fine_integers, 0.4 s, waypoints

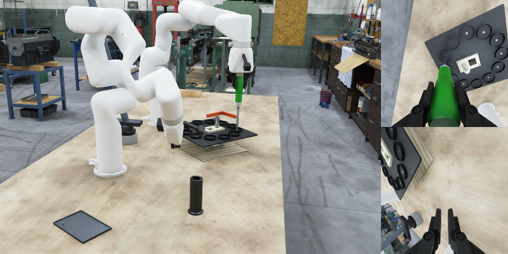R 318 -322 142, -6 62 -78, 6 -78 -62, 11. L 509 37 304, 1 0 -100, -93 -37 -1, 34. Camera 630 -1581 596, -19 94 -29, 98 21 2
31821,-32231,14232,-24721,-980,503,1098,50919,3690,30442,-25896,17651,-58,3384

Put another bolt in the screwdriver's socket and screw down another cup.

28914,-37114,14297,-25497,6212,1933,1100,50909,3672,30598,-25899,17659,-73,0
